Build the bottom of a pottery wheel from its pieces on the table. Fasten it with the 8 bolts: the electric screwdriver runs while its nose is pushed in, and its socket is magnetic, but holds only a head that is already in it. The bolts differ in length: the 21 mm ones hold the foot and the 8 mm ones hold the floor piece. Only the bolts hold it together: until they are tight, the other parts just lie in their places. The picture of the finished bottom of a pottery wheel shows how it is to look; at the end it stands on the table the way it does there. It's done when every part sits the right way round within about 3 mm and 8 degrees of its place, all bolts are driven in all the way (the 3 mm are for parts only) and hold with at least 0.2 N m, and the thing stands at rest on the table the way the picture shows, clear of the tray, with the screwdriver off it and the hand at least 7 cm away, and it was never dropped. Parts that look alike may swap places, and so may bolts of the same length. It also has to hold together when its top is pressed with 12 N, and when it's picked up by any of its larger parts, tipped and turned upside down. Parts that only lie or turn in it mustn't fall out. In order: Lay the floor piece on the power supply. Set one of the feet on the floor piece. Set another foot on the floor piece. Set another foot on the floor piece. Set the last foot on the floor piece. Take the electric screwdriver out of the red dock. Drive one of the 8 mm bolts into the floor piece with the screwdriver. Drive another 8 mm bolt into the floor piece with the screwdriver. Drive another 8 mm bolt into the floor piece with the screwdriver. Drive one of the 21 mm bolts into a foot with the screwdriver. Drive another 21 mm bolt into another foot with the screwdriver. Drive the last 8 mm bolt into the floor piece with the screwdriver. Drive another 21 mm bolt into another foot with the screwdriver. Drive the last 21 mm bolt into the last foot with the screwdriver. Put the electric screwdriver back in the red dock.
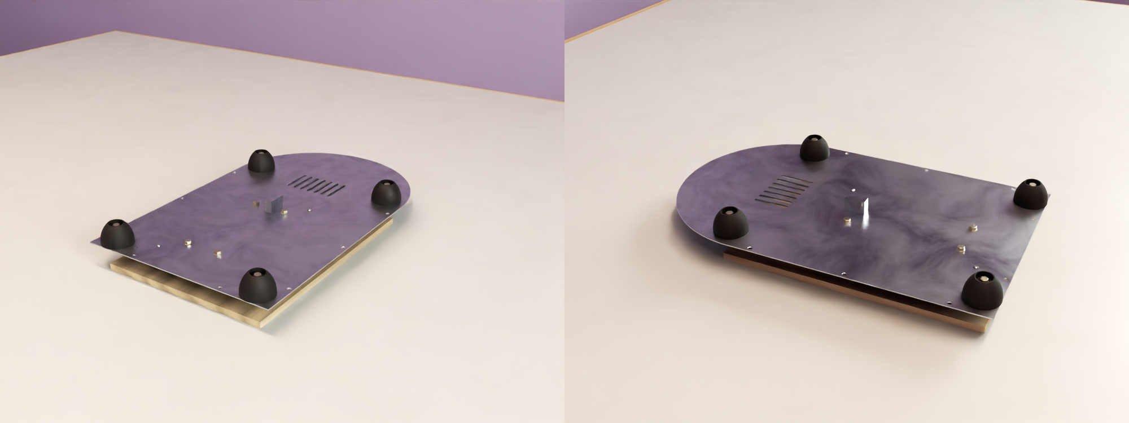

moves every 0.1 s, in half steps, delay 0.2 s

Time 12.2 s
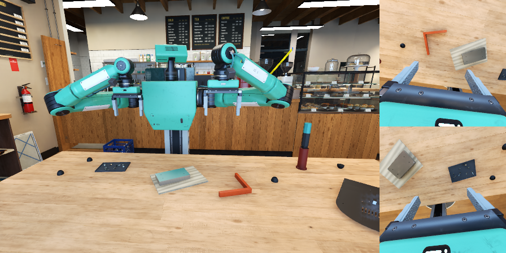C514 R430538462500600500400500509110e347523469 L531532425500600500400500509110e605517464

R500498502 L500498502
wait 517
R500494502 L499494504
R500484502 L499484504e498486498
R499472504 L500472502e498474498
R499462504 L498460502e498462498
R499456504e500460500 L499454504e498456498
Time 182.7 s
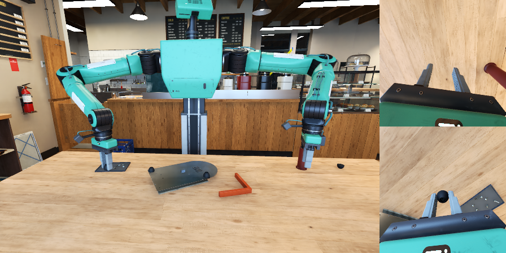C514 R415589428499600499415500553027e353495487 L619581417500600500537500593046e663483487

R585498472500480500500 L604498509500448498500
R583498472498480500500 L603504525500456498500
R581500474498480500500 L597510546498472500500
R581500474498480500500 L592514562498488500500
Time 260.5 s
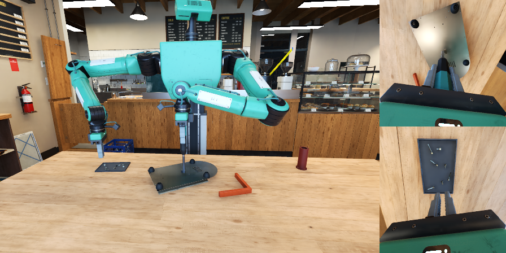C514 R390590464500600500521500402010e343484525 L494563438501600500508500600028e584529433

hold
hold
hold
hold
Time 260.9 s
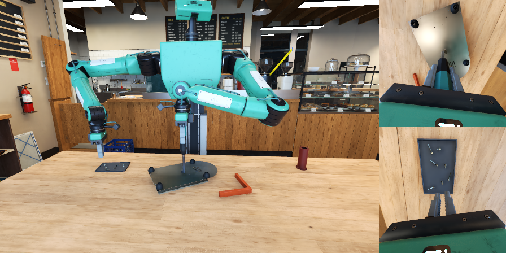C514 R390590464500600500521500402010e343484525 L494563438501600500508500600028e584529433

hold
R502502500500498500503
R502508500500496500500 L502506502
R502522500500492500497
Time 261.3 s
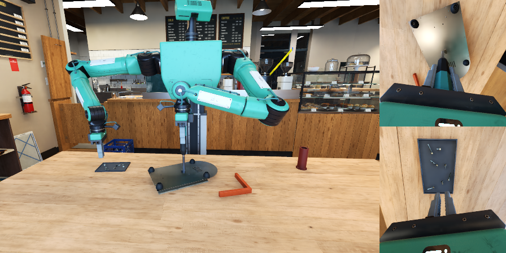C514 R390590464500600500521500402010e343484525 L493563438501600500508500600028e584529433

R502540498500488500500
R503552496500484500500
R505552497500484500500 L502506500
R502542498500488502500
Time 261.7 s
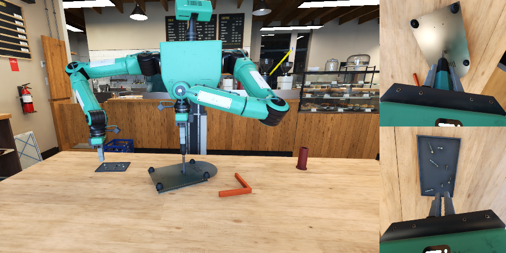C514 R390598463500600500529500404008e343488521 L493563438501600500508500600028e584529433

R502528502
R502514502
R502506502
R502504502 L502506502
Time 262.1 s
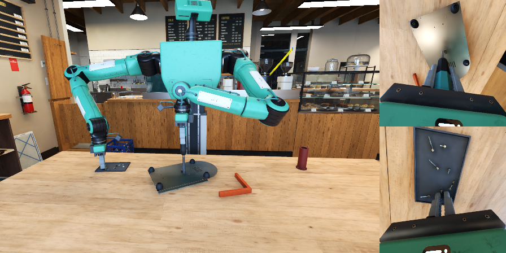C514 R391605463499600500534500406008e344491518 L493563438501600500508500600028e584529433

hold
hold
R502498502500500500492
L502506500
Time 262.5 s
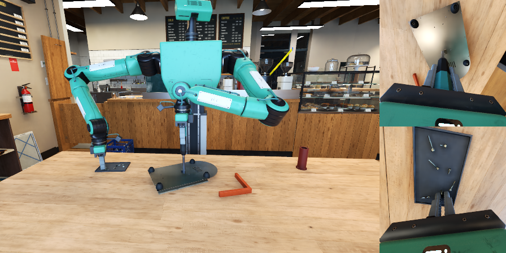C514 R391606463499600500534500406008e344492518 L493564438501600500508500600028e584529433

hold
hold
hold
L502506502
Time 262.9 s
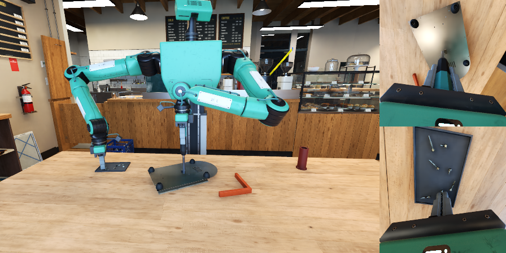C514 R391606463500600500534500406002e344492518 L494564438501600500507500600028e584529433

hold
hold
hold
hold
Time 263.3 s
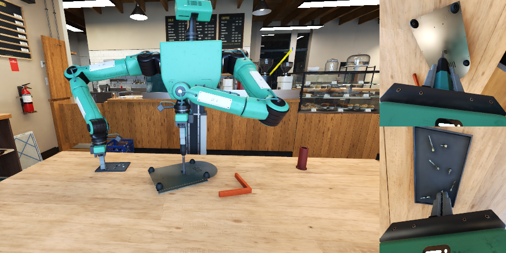C514 R391606463499600500534500406002e344492518 L494564438501600500508500600028e584529433

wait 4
R502496500
R502490500 L502502502e501494496
R502478500 L502496500e500482488
R504464499 L502488500e501474484
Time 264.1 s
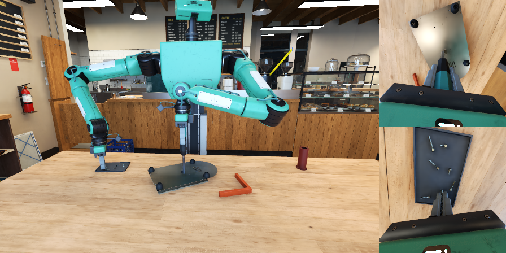C514 R391606463499600500534500406002e344492518 L493564438501600500508500600028e584529433

R523458488501500496500 L502480500e500466482
R553462470502500490500 L502468502e499454475
R579474455505500487500 L504460499e504442470
R591484445505500485500 L511460494500502502500e512436472
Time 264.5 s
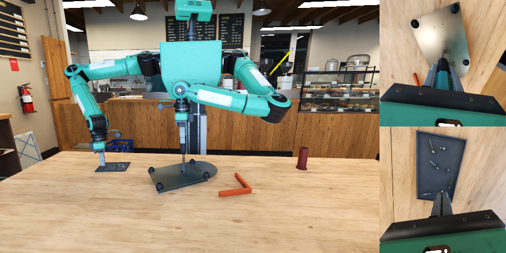C514 R392600462500600500534500406002e344490519 L493562438501600500508500600028e584525430

R594490442505500485500 L514466491496512507500e526448481
R594492442505500485500 L512478492492528517500
R593492445506500483500e528536424 L512490492489538522500
R592492447506502483500 L512498490487542526500
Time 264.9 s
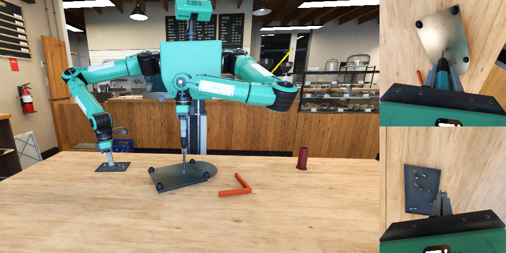C514 R409596451511599504534500406002e347496507 L495555436498600498512502599028e587513425

R594492448505502485500 L515502489483542525500e567514530
R595494446505500485500 L517506487481542525500
R591494443503500484500 L517506487479540522500
R589496443503500484500 L519508488477540522500
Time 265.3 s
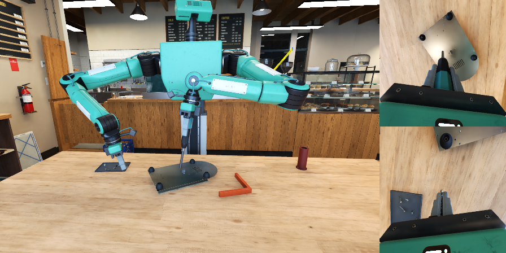C514 R428595440522597508533500406002e353504492 L497554434480598492538515591028e599513428

R590496441503502484500 L519508488475540521500
R592494439506502483500 L519508488473538523500
R592492439506500483500e561528433 L519506488473538521500
R590492439505500485500 L519506488471536521500
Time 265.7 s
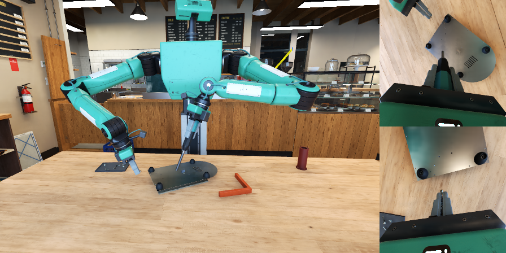C514 R449594426534593512533500406002e366513475 L501557430459590485560539570028e617514438

R592492441503500484500 L517504487470534518500
R594490448506502483500 L517504489470530516500
R581486463503502486500 L514502491474524515500
R557480483 L512502492479518512500
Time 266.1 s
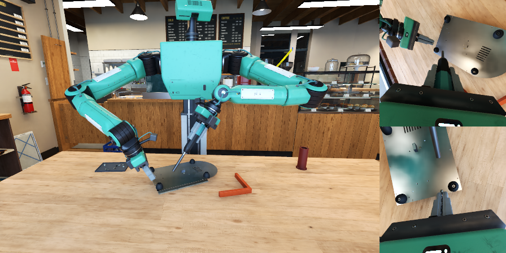C514 R466593414544589515533500406002e376517465 L504558428445581480567558546028e627513445

R531480496498500498500 L507502495484514509500
R514484503 L504500499489508504500
R505490503 L502498500493504503500
L500498500498502502500
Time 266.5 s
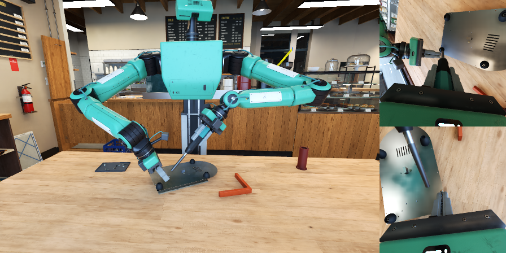C514 R479590409549586516532499405002e384519459 L506559425435572477567569526028e634512450

hold
hold
hold
hold
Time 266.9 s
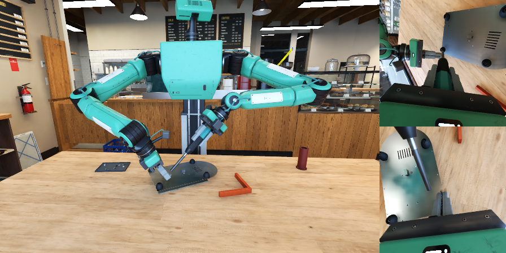C514 R480589409549585516532499405002e384519459 L506559425433571477567571523028e634512451

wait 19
R500498508
R497498514
R496498522
R494500527
R496500528
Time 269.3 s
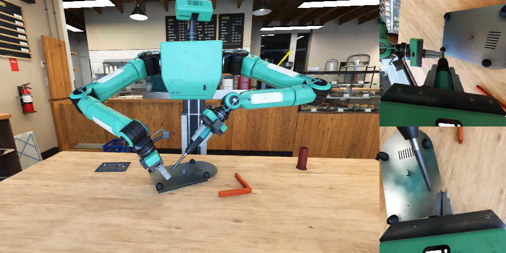C514 R479589411549586516532499405002e382519460 L506559425433571477567571523028e634512451

R496500522
R497498514
hold
R500496502
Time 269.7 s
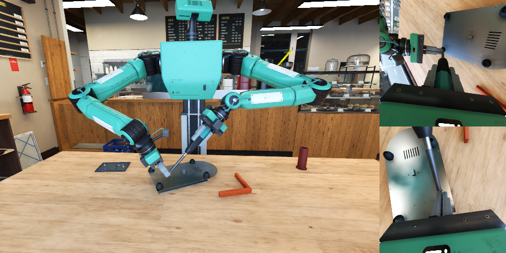C514 R479589415549585516532499405002e380519462 L506559425433571477567571523028e634512451

hold
hold
hold
hold
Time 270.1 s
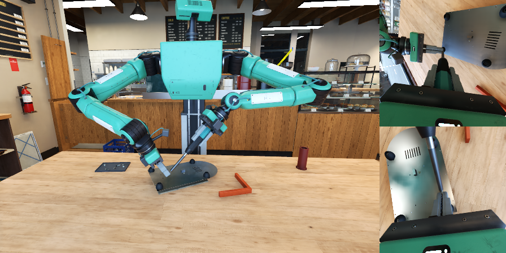C514 R478589415549585516533499405002e380519462 L506559425433571477567571523028e634512451

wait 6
R502496502
R503494505
R505494505
R505494503
R500496502
R500498502 L500498502
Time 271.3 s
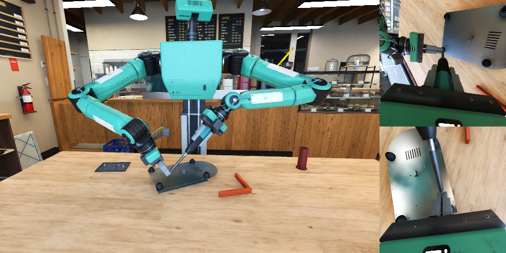C514 R479588416549586516532499405002e380519462 L506559425433571477567571523028e635512451

hold
hold
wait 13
L498498502511486504500
L498498502533466511500
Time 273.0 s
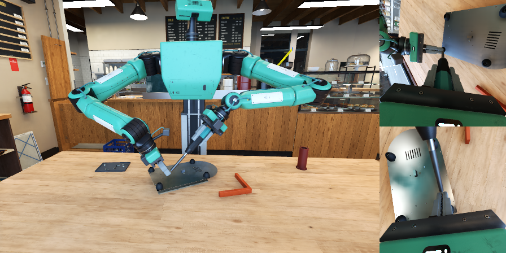C514 R479588416549586516533499405002e380519462 L506559425433571477567571523028e635512451

L498500502546452515500
L500500502549446518500
L499498504549446518500
L500498502549446518500
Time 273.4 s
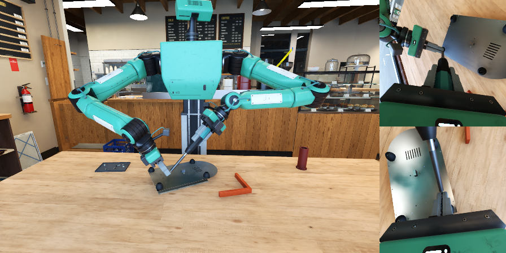C514 R479589416549586516533499405002e380519462 L506559425434571477555567549028e634515453

L498498502550448516500
L498500502551448519500
L500500502551446519500
L499500504549446518500
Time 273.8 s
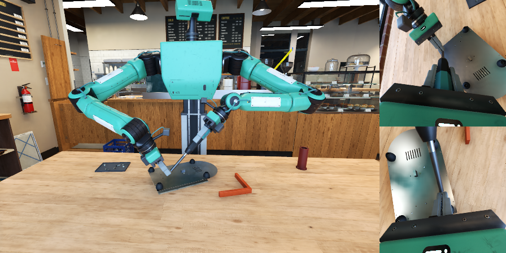C514 R479588416549585516533499405001e380519462 L506560425434571477517544588028e633524458

L499498504531468510500
L498498502504496501500
L498498502491512496500
hold
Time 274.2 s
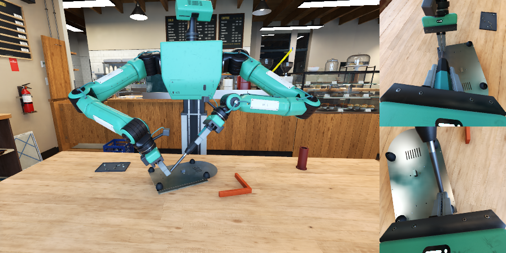C514 R479589416549586516533499405001e380519462 L506560425433571477486518597028e632528461

hold
hold
hold
hold
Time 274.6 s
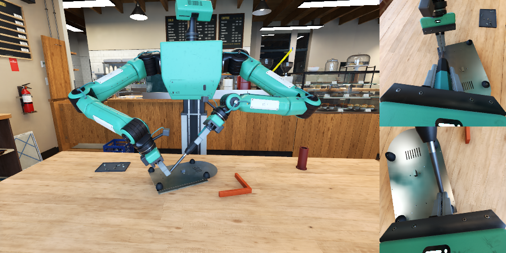C514 R479589416549586516533499405001e380519462 L506560425434571477491523597028e632527460

hold
Le494514507
L500498502
hold
hold
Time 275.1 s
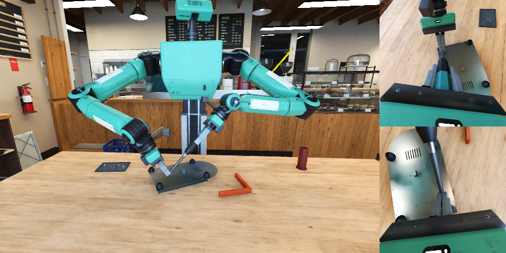C514 R479589416549586516533499405001e380519462 L506560425434571477491523597028e632529461

hold
hold
hold
hold
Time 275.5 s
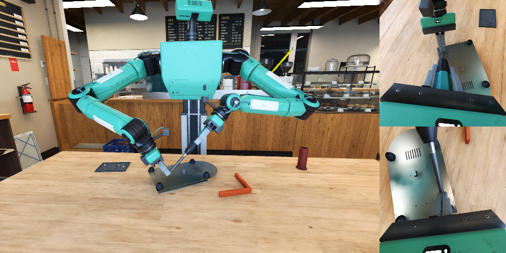C514 R479588416549586516533499405001e380519462 L506560425434571477491523597028e632529461

hold
hold
R500500502500500500514
R500500502500500500513
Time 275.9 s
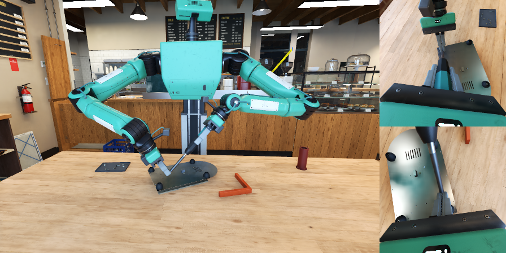C514 R479588416549586516533499405001e380519462 L506560425434571477491523597028e632529461

hold
hold
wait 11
R498500502 L501496504
R496502501500500500495 L503494505
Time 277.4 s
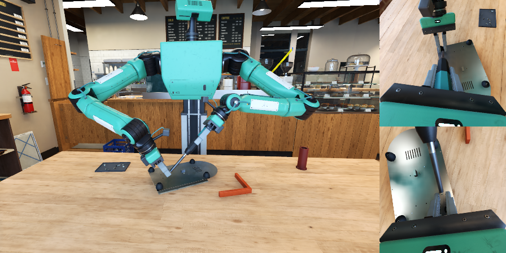C514 R479589416549585516533499405014e380519462 L506560425434571477491523597028e632529461

R485506503500502502500 L509488506
R472510509501504504500 L511482506
R448508526502508511500 L500476512502500492500
R426504544501512516500 L482474517504502482500
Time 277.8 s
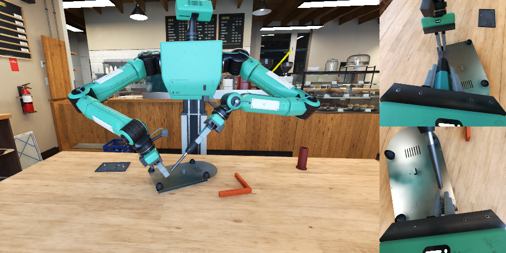C514 R477590416549586516532500405008e380519463 L507559425434571477491523597028e632528462

R413502556500514518500 L458478518507502475500
R412502562502516519500 L440486516509504467500
R414500560502516521500 L429490516509504465500
R413498558502516521500 L427490516509504465500
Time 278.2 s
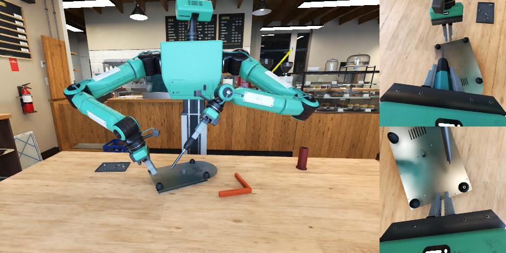C514 R460591426539591512521504402008e367514473 L500555429447583482496519598028e620529449

R414496560500516520500 L429490518509504465500
R414496560500518520500e455464560 L430488520509504465500
R417498558498518520500 L431488519509504465500
R415500556498518518500 L433486517511504466500
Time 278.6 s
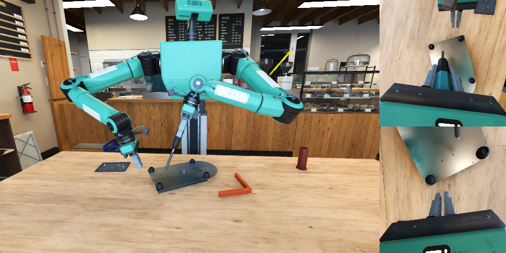C514 R442591438526596508508506401008e357507486 L485554432470595490503512599028e591526433

R415500556498516518500 L438494516512504464500e370450457
R413496556498516520500 L441502517512504464500e382428459
R413494558498518520500 L457514512507502475500e418434471
R413494558496518518500 L476522507
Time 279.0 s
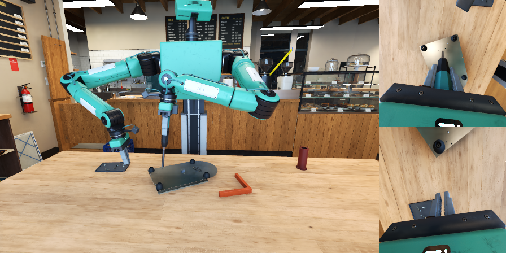C514 R426591448516599505497505400008e351502497 L473553435493600497508503600028e570520426

R423496556496516518500 L493526505500500500500
R437496546497514516500 L499522504e495506503
R454498534498510512500 L502516500
R469498520499506506500 L502510498
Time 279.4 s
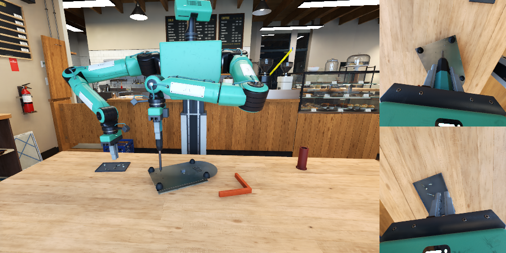C514 R407590460503600501483501401008e345492515 L468558436501600500508500600028e559513423

R485498511
R497498505 L502498502
R502498502500500502500
hold
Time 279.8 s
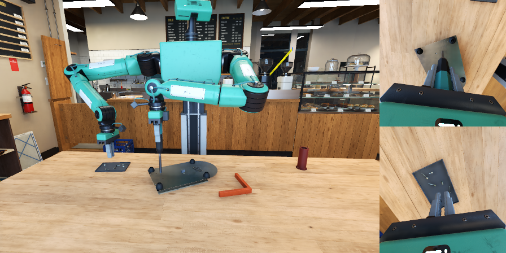C514 R402590463500600500480500402008e344489519 L468560436501600500508500600028e560514423

hold
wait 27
L502500502
L502502502
L504504503
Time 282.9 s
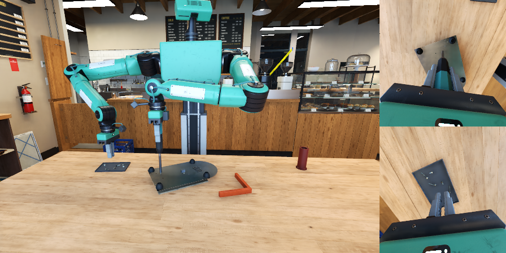C514 R402590463500600500480500402008e344489518 L468560436500600500508500600028e560514423

L504504501
L502496502
L502496502
hold
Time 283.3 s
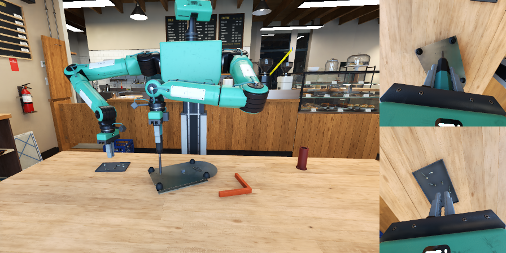C514 R402590463500600500480500402008e344489518 L468561436500600500508500600028e560514424

hold
hold
hold
hold
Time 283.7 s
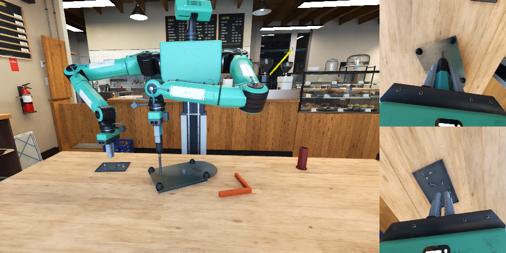C514 R402590463500600500480500402008e344490518 L468561436500600500508500600028e560514424

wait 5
L504498501
L506498499
L506498499
L504498501
L502500500
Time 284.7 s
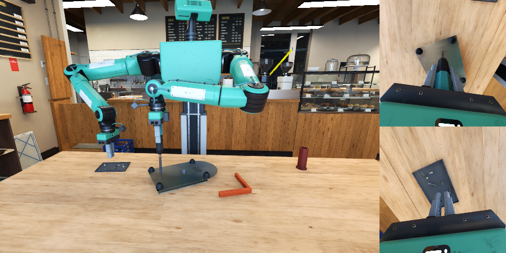C514 R402590463500600500480500402008e344489518 L468561435500600500508500600028e560514424

L502500502
hold
hold
L502496502
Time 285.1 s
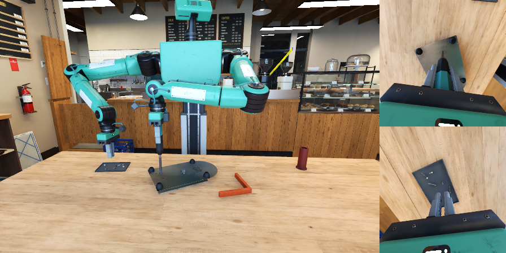C514 R402590463500600500480500402008e344489518 L468562435500600500508500600028e560515424

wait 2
Le497514505
hold
L502498502
hold
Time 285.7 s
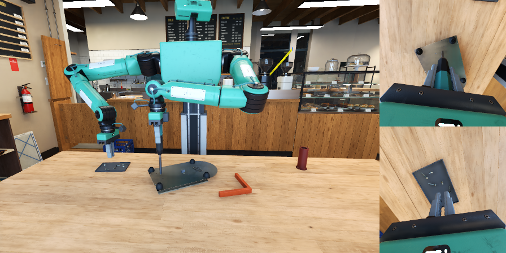C514 R402590463500600500480500402008e344490518 L468562435500600500508500600028e560516424

hold
L504498503
hold
hold
L502498500
